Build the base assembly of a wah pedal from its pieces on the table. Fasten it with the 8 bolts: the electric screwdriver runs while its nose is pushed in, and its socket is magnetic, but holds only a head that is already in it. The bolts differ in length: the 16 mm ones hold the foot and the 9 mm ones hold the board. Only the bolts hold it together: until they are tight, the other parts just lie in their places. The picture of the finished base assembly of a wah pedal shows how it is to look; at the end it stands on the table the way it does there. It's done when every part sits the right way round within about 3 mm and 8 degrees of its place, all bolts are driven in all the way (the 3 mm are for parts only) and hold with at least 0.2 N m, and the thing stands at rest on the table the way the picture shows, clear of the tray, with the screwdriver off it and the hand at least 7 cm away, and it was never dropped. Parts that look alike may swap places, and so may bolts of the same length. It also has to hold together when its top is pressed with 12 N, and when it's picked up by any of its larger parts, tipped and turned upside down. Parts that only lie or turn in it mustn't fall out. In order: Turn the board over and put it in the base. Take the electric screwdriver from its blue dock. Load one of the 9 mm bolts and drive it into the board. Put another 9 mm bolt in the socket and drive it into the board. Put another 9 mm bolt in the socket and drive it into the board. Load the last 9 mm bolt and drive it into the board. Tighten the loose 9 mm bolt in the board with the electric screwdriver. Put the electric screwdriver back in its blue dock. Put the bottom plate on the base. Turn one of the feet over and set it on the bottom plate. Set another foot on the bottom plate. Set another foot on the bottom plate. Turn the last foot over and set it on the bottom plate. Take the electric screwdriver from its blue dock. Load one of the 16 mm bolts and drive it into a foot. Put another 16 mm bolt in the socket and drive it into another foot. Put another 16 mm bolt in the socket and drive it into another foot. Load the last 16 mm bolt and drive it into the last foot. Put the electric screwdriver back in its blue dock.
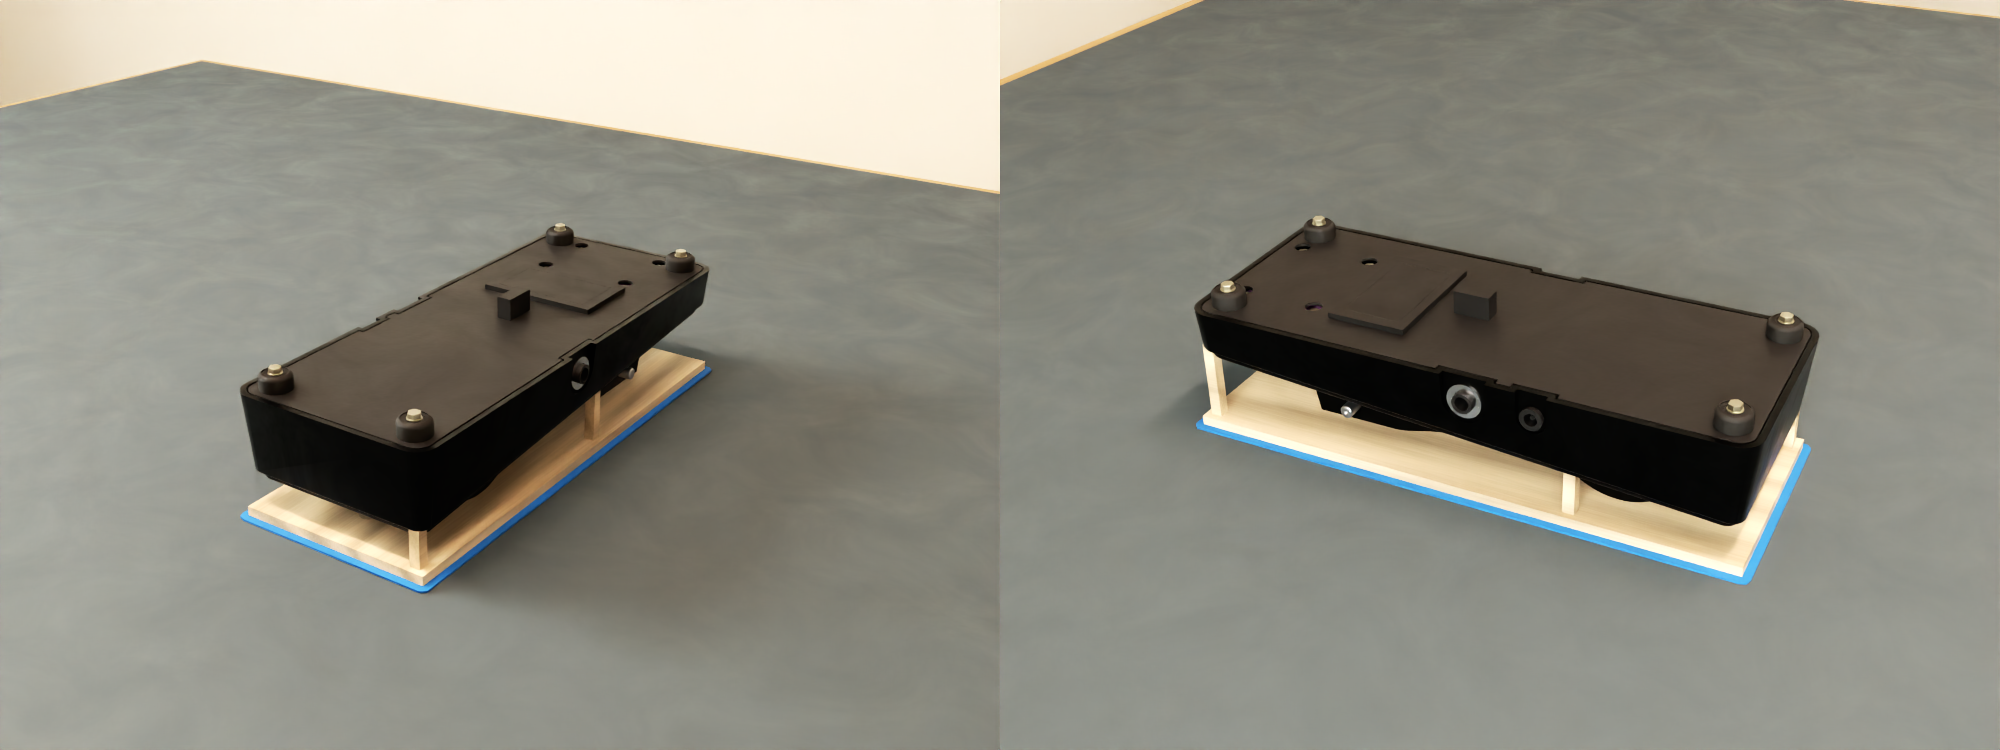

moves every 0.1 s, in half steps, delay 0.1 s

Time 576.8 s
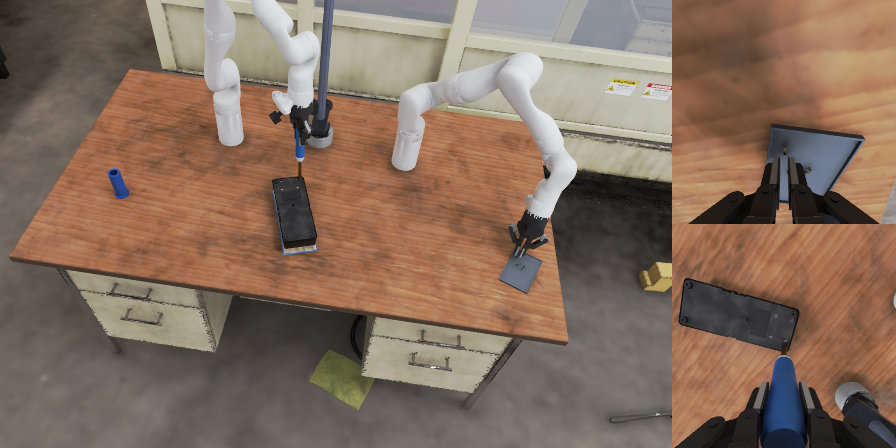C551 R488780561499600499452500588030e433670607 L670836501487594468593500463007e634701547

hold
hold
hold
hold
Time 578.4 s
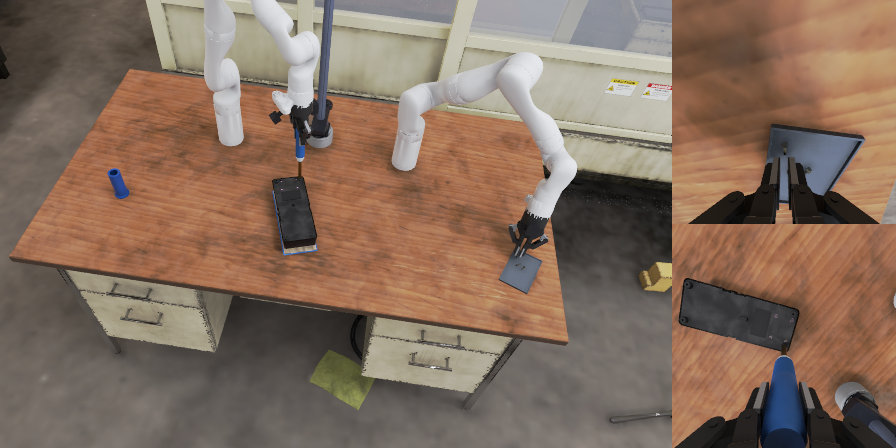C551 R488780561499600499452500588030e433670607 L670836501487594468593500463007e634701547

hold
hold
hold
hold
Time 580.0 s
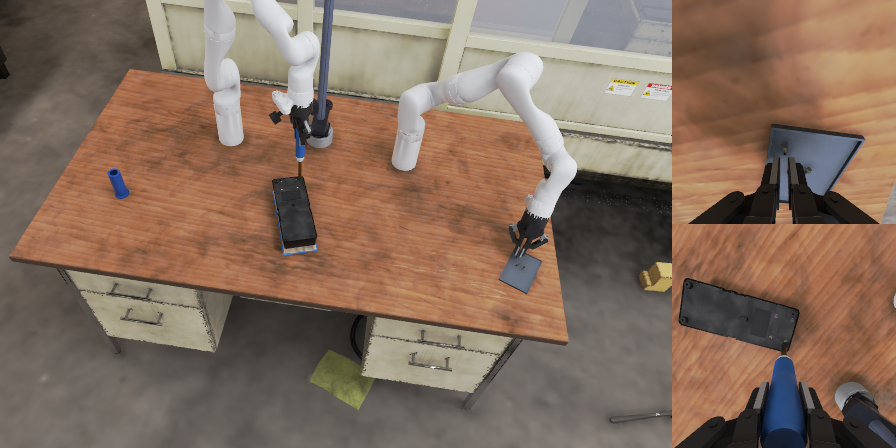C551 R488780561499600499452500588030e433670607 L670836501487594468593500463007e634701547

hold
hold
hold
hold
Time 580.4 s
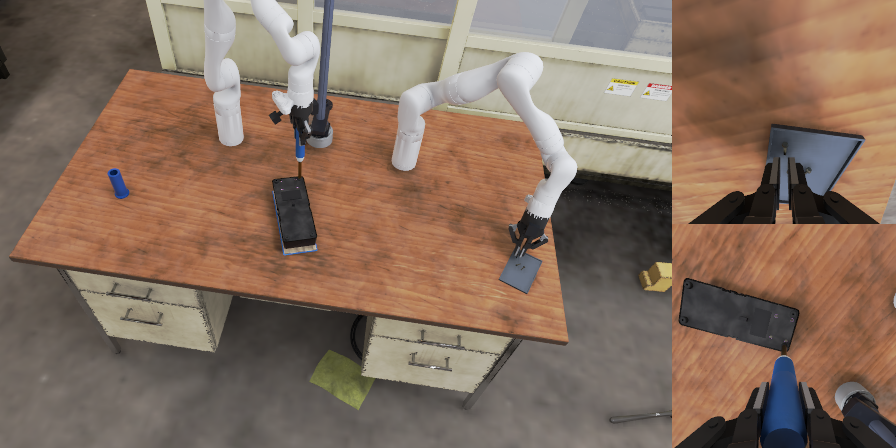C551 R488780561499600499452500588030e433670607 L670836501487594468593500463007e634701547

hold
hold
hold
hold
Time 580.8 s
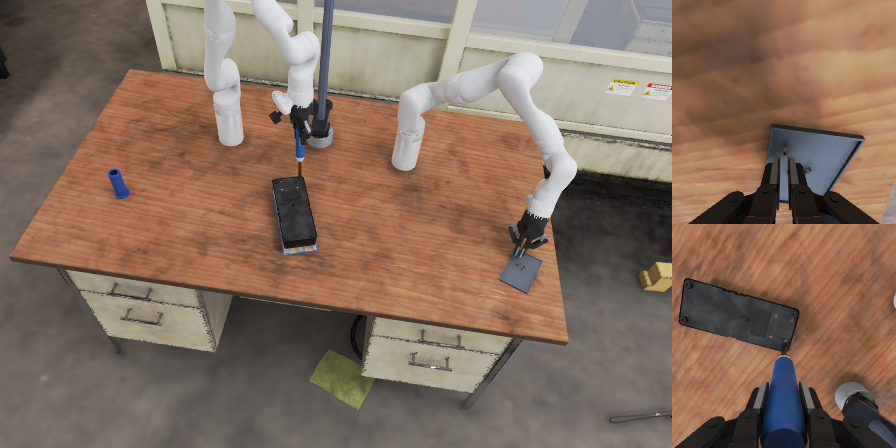C551 R488780561499600499452500588030e433670607 L670836501487594468593500463007e634701547

hold
hold
hold
hold
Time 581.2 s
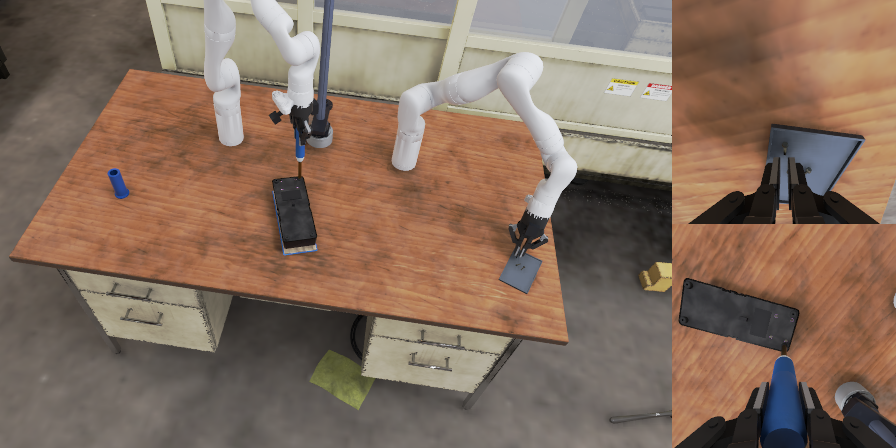C551 R488780561499600499452500588030e433670607 L670836501487594468593500463007e634701547

hold
hold
hold
hold
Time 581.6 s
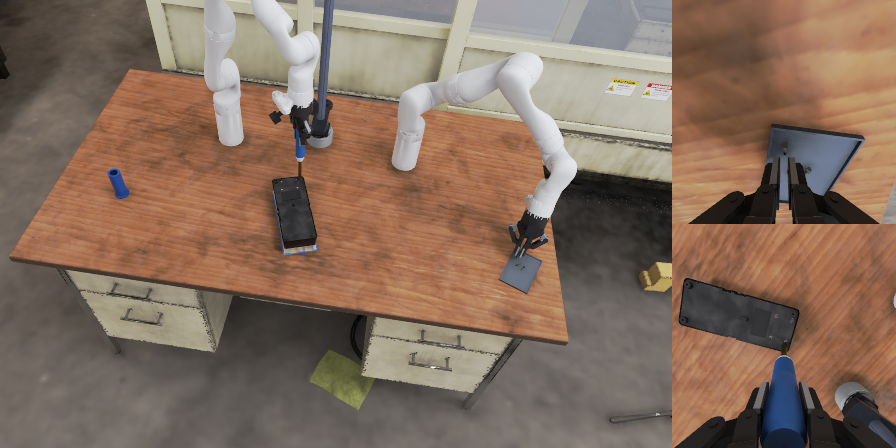C551 R488780561499600499452500588030e433670607 L670836501487594468593500463007e634701547

R498506502 L500502500
R500496502 L500508498498500500500
R500484502 L502514498498502500500
R500474500 L502518500
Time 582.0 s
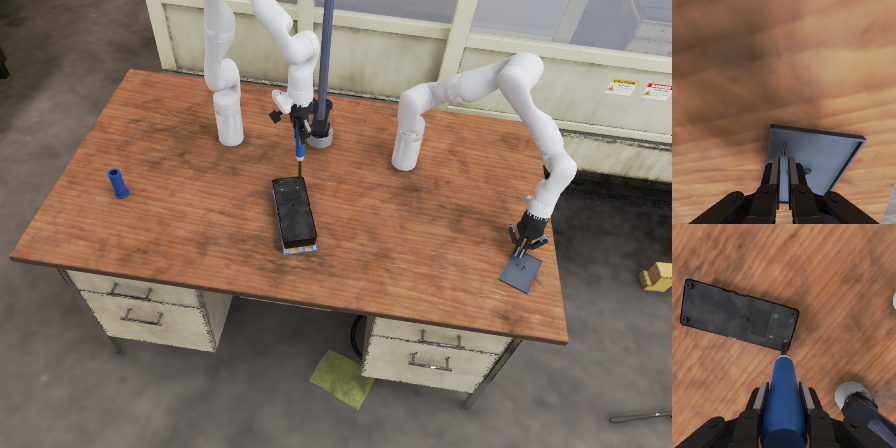C551 R488779561499600499452501588030e432670607 L670838501486594467593500462007e635702547

R500464500 L502514498
R500470498 L500508500
R498482500
hold
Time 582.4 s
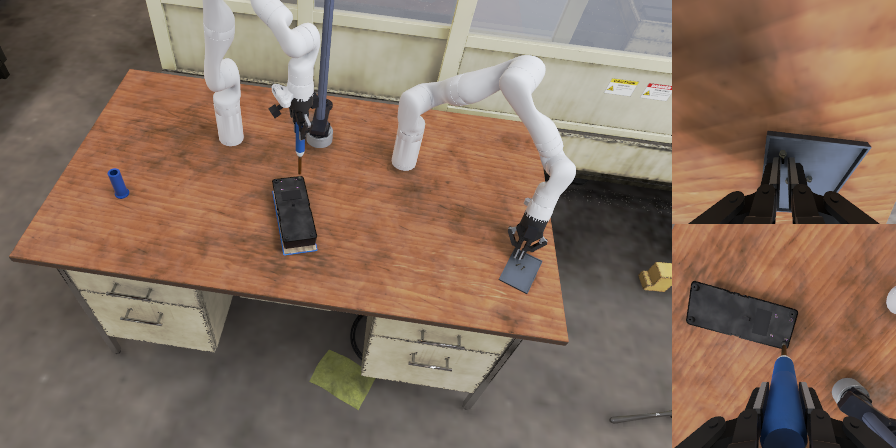C551 R488774561499600499452500588030e431669608 L670839500487593467592500462007e636703546

R500496500
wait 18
L500502500500500500497
hold
hold
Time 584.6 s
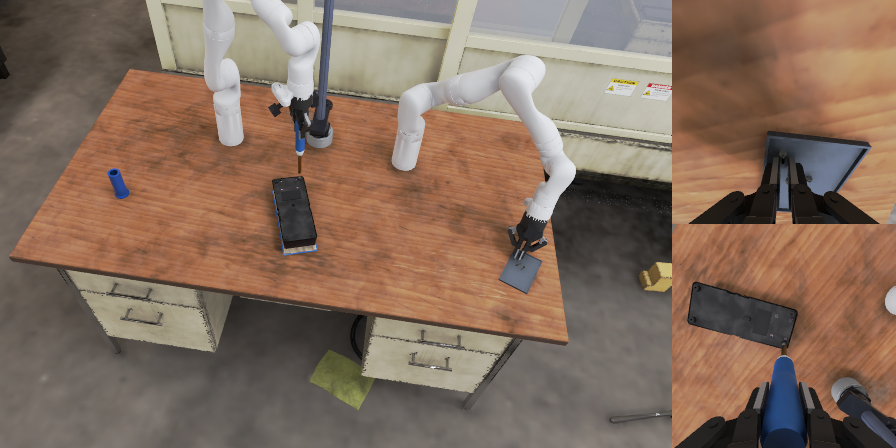C551 R488773561499600499452500588030e431669608 L670839500487593467592500462007e636703547

hold
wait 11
R502498498 L500500500
R509500487500490496500 L498486500500502500500
R520502469500480494500 L496470500500506498500
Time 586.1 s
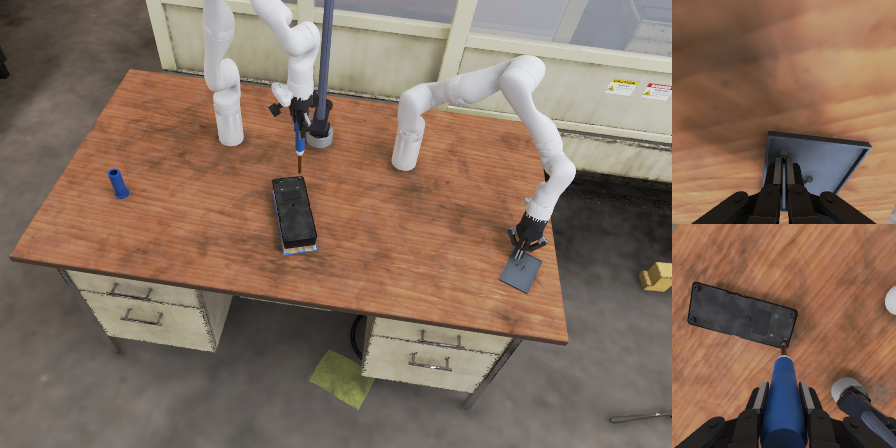C551 R488773561499600499452500588030e431670608 L670839501486594467592500462002e636703547

R532504450501466490500e513510455 L488462495498518496500
R543506437499456488500e507516434 L476472494496530494500
R547508425497450486500e498522418 L464484493497542490500
R552508420497446484500e493528405 L458492493495550488500
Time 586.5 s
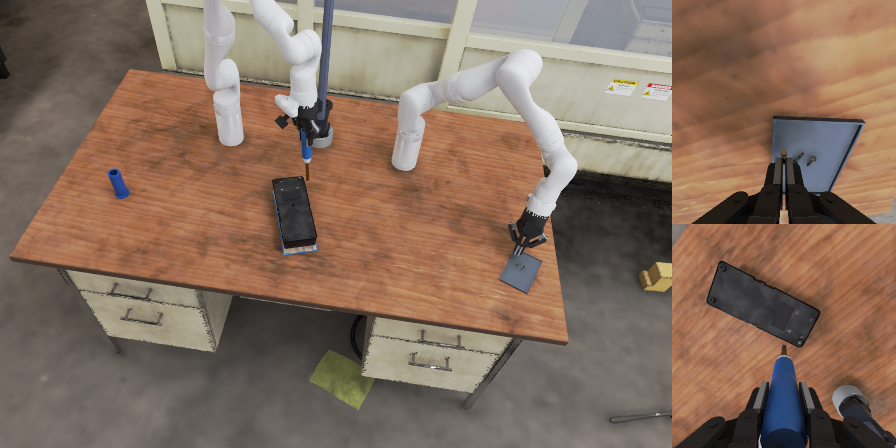C551 R494775552505600500434504575030e433671600 L667834500485593468587497451002e633699548

R552508420495446484500e487534401 L455496491495552488500
R550508421493450483500 L458500493495552490500
R548508423493452483500 L460498493493550489500
R545506425493452483500 L460502495493550489500
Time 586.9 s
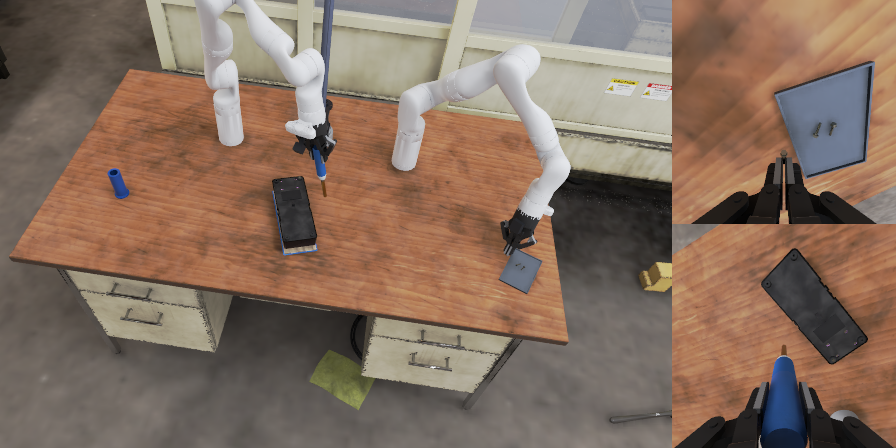C551 R506777533517599501410515540030e433680576 L658833498481594471559487420002e631697550

R545506427491452483500 L458502493493550489500
R545506429489454483500 L458502493493550489500
R545508431487454483500 L458502495491548491500
R543508429487454483500 L458502495491548491500
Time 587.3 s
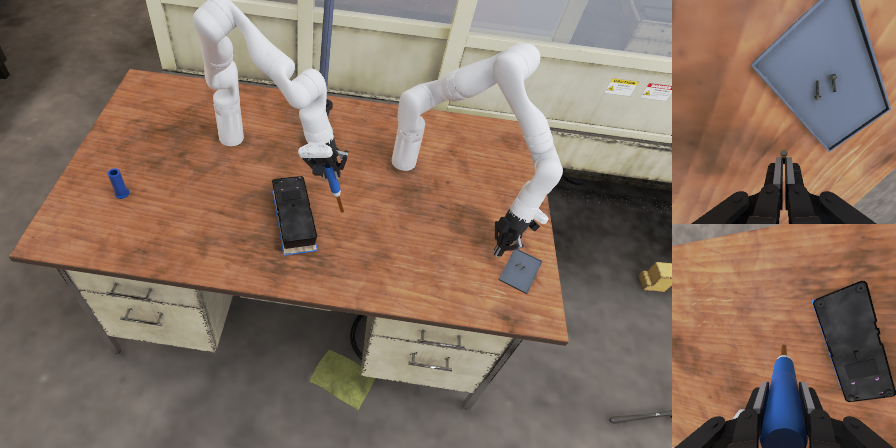C551 R516779517527596503404527506030e434690561 L649833497478594473526479406002e631696551

R543508429485454483500e501558432 L458502495491550491500
R545508429485454483500 L458498495491550491500
R549508429483454481500e505576428 L458500495491550491500
R551506427481454481500e509588424 L458500493488550493500
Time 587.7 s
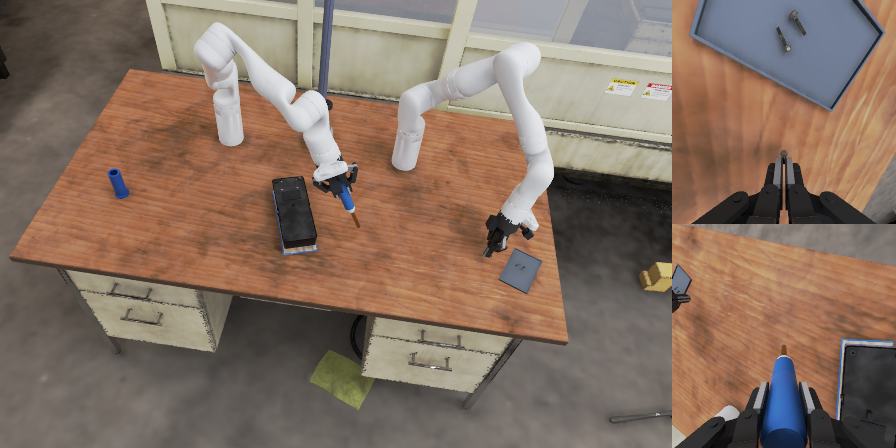C551 R524780504536593505410536475030e435700550 L641833496475594475494473404002e631695552

R551508425481456483500e517598429 L456502493488550493500
R549510429481460483500e530598440 L458504495488548493500
R547516437483462485500e539594453 L456502493488548493500
R546524447485470485500 L458502493486550493500
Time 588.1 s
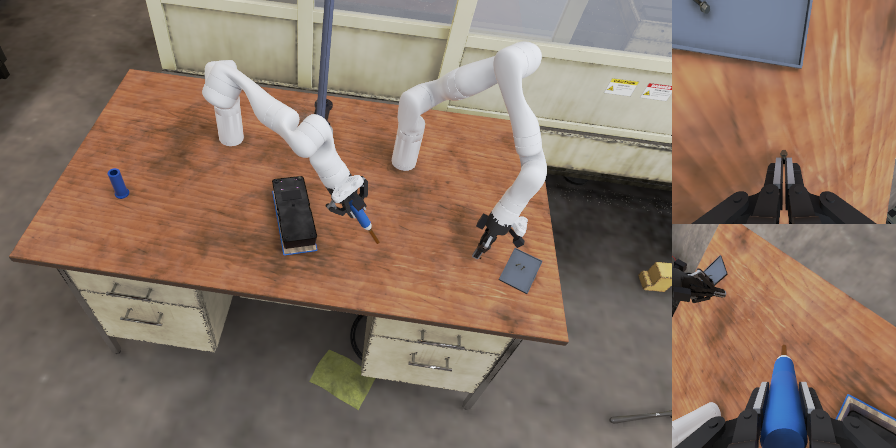C551 R536783488546589506431540440030e443725534 L631834495471593477454466418002e632696552

R543532459487478489500 L454502493484556493500
R538532475490486493500 L452502493484560493500
R529526492 L448500492482562493500
R516514499498498498500 L448500492480560495500e516508503
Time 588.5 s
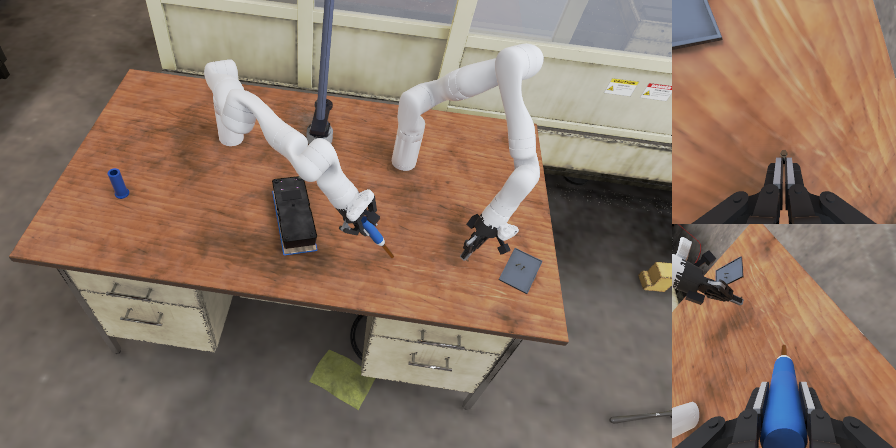C551 R544790480550586507443539427030e452735532 L621834493468592480424462448002e633697552

L448502494480560495500
L450504494480560495500
L446502492480560495500
L446502494480560497500
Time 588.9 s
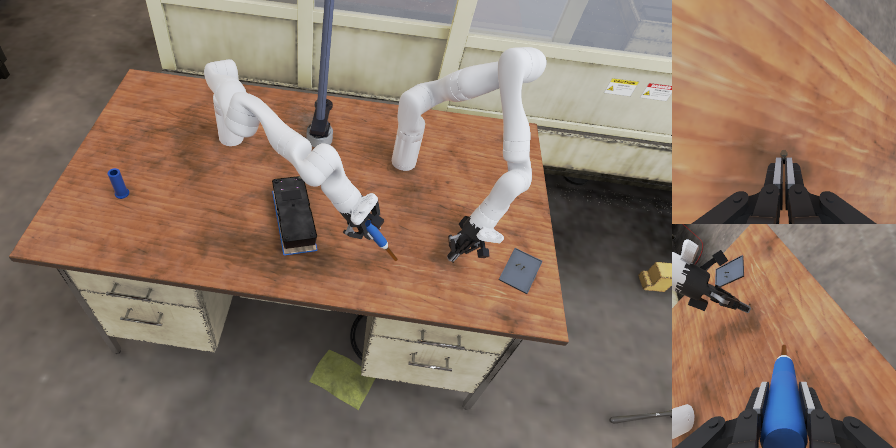C551 R545791481550586507444539427030e452735532 L611835492463591482408461491002e636699552

L444500492478560496500
L446502494478560496500
L446498492476560498500
L448500492476560498500
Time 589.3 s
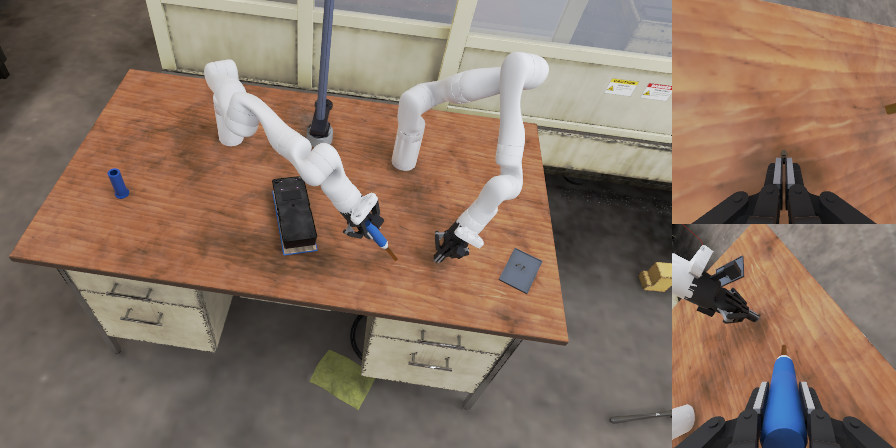C551 R545791481550586507444539427030e452735532 L601835490459590485412465532002e638701550

L448502492476558498500
L449502490476558498500
L449500490474558500500
L450500492474558500500
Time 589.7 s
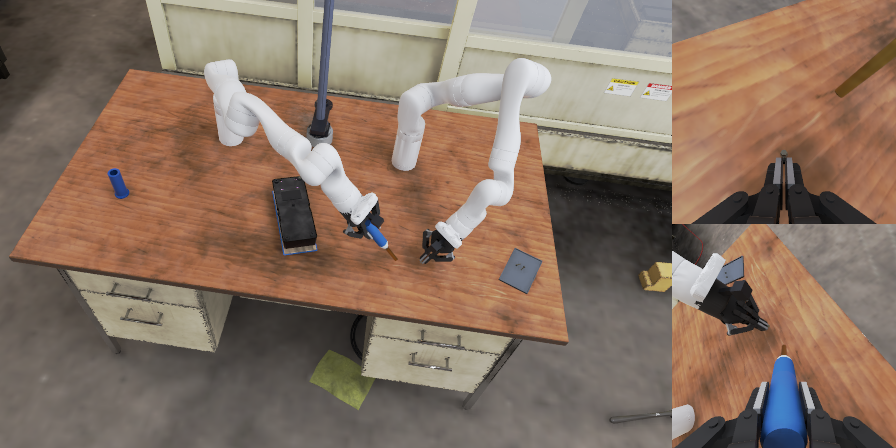C551 R545791481551586507444539427030e452735532 L590835489455589488434476571002e641706548

L450500494474556500500
L456500493476550500500
L462500495480540501500
L472500496486530501500
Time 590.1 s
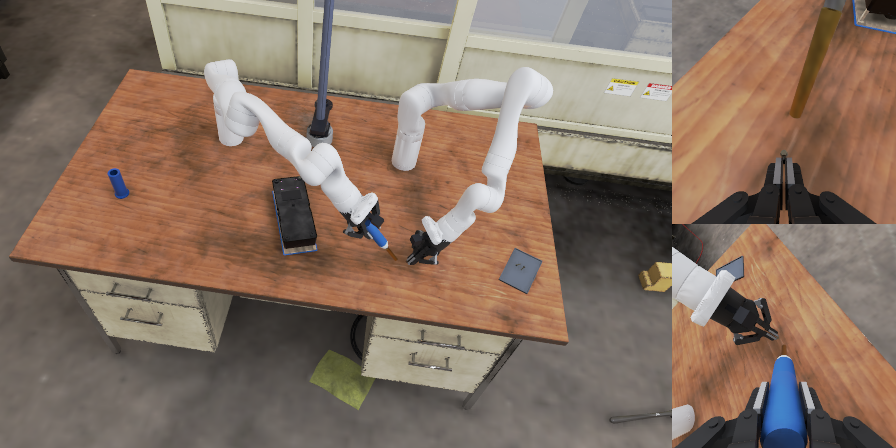C551 R545791481550586507444539427030e452735532 L579835487451587491472494596002e644712544

L480500497490522501500
L490500497494512502500
hold
L500500500500500500500
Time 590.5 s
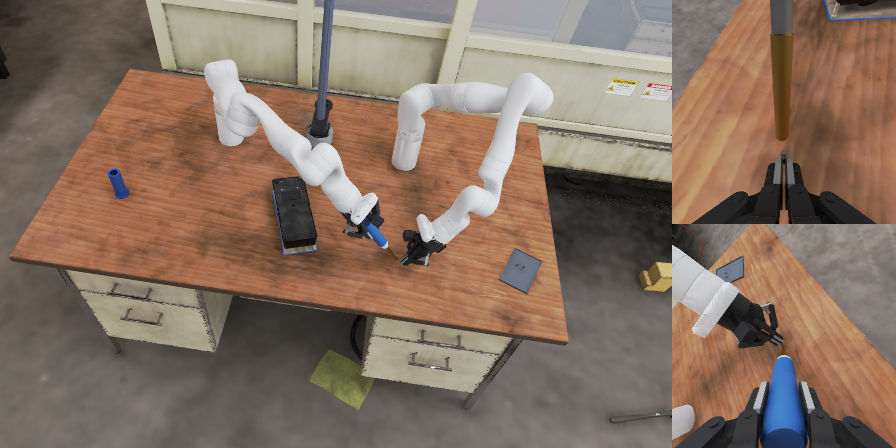C551 R545791481551586507444539427030e452735532 L576835486449586492485500599002e645714543

L500500500
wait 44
R502500500
R504502502
R506504504
